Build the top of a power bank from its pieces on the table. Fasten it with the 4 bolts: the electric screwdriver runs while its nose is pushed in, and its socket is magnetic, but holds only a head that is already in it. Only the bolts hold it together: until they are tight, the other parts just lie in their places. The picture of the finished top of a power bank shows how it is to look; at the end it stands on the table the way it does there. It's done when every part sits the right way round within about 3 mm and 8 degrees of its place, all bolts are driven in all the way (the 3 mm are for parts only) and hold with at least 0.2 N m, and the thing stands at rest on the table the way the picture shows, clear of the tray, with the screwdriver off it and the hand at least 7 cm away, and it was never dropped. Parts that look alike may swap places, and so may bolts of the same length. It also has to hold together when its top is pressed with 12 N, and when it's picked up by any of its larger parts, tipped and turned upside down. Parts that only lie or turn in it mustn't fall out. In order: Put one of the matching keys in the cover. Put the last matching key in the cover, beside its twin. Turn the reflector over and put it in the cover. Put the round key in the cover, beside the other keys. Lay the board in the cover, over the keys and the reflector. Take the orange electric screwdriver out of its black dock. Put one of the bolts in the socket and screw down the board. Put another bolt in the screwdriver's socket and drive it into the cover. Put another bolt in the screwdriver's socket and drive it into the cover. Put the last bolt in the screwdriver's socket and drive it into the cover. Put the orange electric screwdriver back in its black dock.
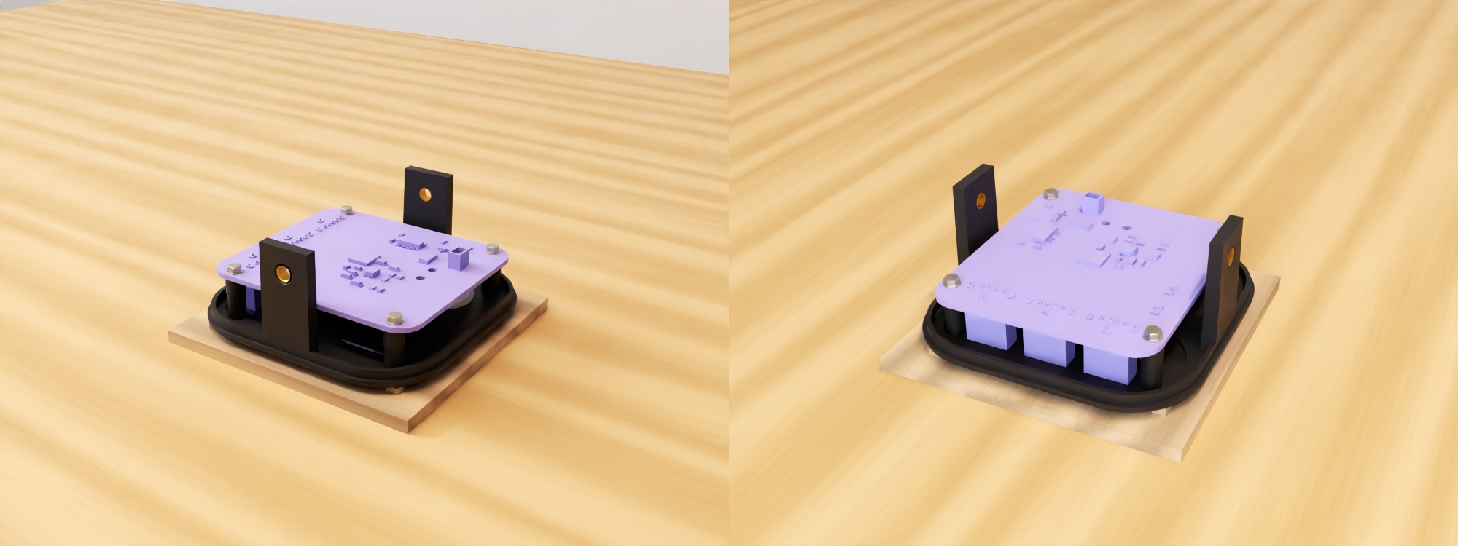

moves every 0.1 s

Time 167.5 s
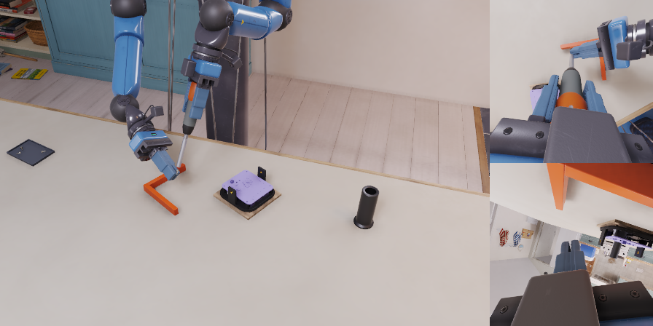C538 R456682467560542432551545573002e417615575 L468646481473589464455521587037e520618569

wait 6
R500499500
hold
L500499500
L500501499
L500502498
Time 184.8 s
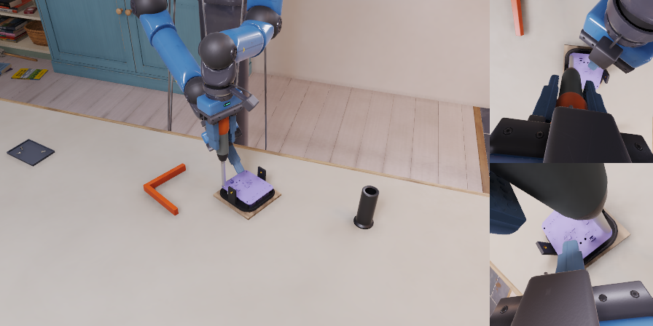C538 R497688479546571447411535470000e432612571 L486660471501600499576500565037e511615546

L500504500
L500505500
hold
L500505500
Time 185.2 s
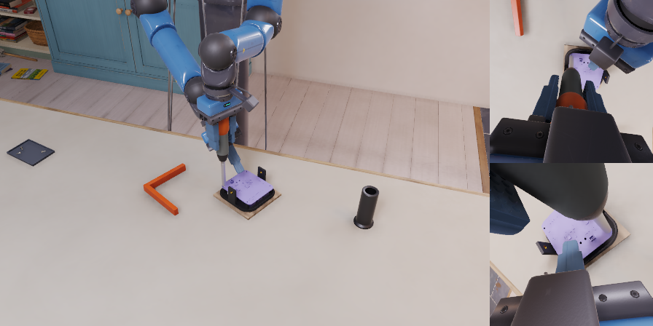C538 R497688479546571447411535470000e432612571 L486660471501600499576500565037e511615546

hold
L500505500
L500506500
hold
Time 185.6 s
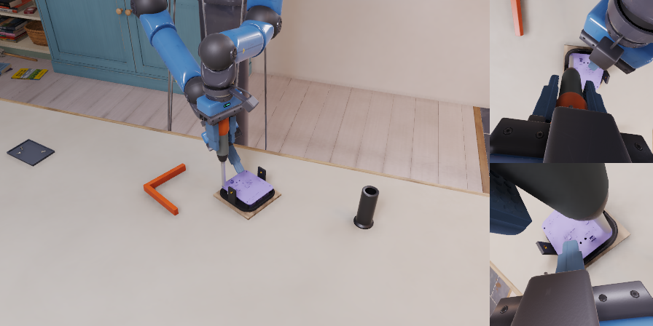C538 R497688479546571447411535470000e432612571 L486660471501600499576500565037e511615546

hold
hold
hold
hold
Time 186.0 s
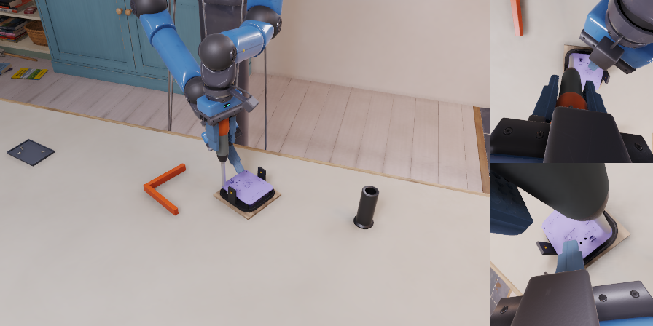C538 R497688479546571447411535470000e432612571 L486660471501600499576500565037e511615546

L500506500
hold
hold
hold
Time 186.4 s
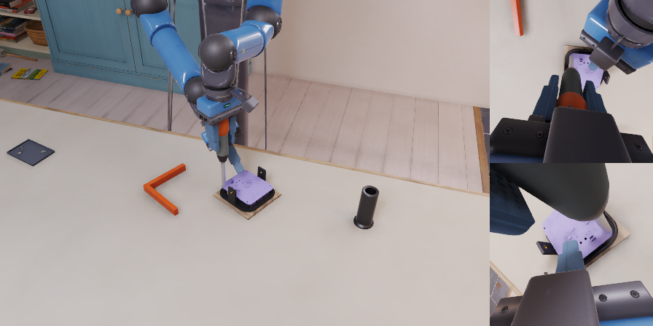C538 R497688479546571447411535470000e432612571 L486660471501600499576500565037e511615546

hold
hold
L500506500
hold
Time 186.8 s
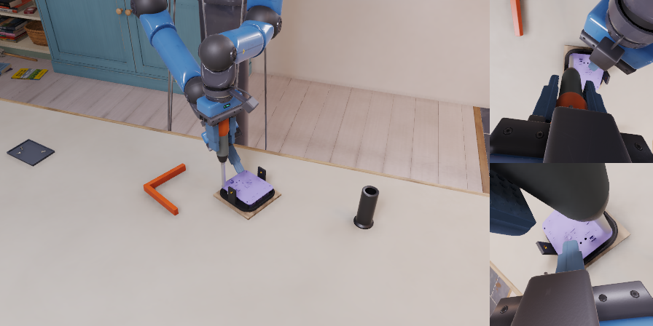C538 R497688479546571447411535470000e432612571 L486660471501600499576500565037e511615546

hold
hold
hold
hold
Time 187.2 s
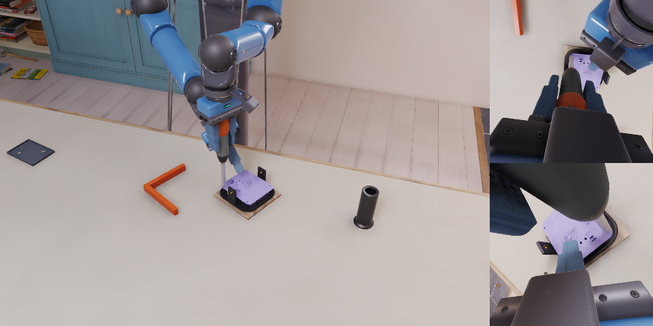C538 R497688479546571447411535470000e432612571 L486661471501600499575500566037e511615546

hold
hold
hold
hold
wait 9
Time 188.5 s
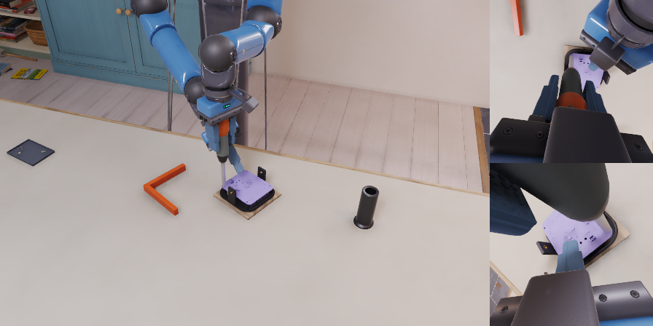C538 R497688479546571447411535470000e432612571 L486661471501600499576500565037e511615546

R500502499
R501503499 L500505500
R501504499
R501505499 L500504500
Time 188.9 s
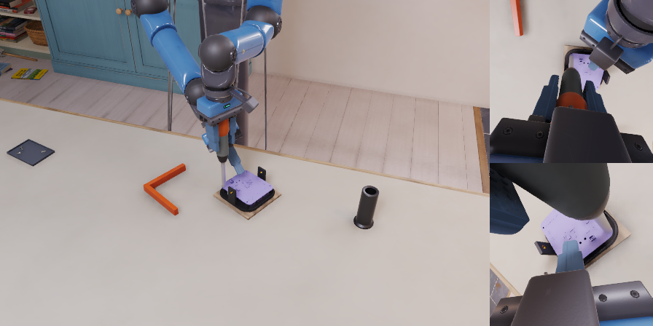C538 R498690479546571447411535470000e433612571 L486661471501600499576500565037e511615546

R501504499 L500503500
R501502499 L500501500
L500498500500500501500
L501493501499500501500
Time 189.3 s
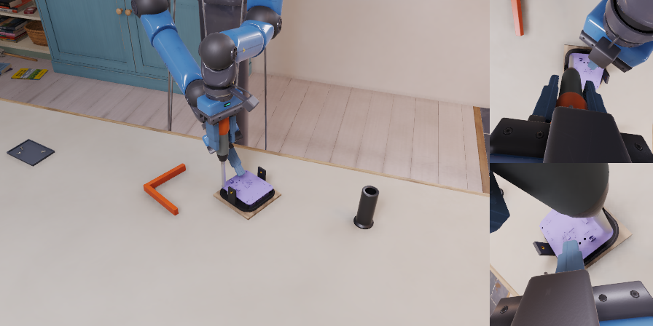C538 R498690478546571447411535470000e433611570 L486659471501600499576500565037e511615546

L502486504497500502500
R500500500 L501478505495498502500
R500494500 L499475506494494502500
R499487500 L494477505494487504500
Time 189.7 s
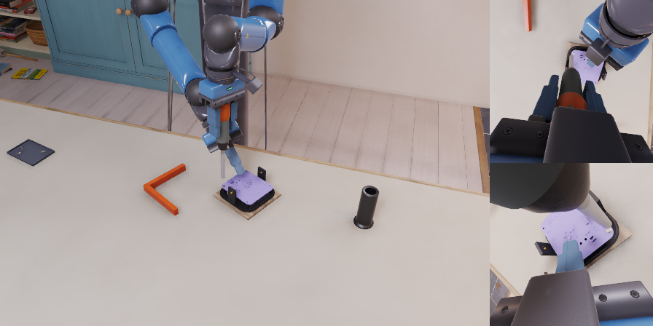C538 R498689478546571447411535470000e433612571 L486651473498600491571508570037e513616550

R497481500500499501500 L487481501495476506500
R491480501499498503500 L480485498497466507500
R479486502498495507500 L476487495498460509500
R466494502498492512500 L474487494498456511500
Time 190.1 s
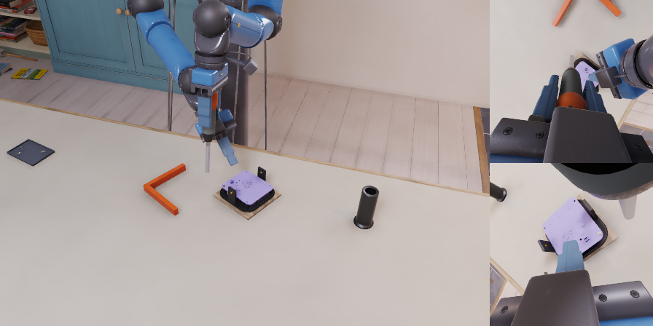C538 R491682479543574448411527464000e429614575 L477645472493598483524518595037e512616550

R456501503497489515500 L473488495498455513500
R450505504497487517506 L473488496499456513500
R448507506498487518500 L474487496501456514500
R448508507499487517500 L474487497502457515500
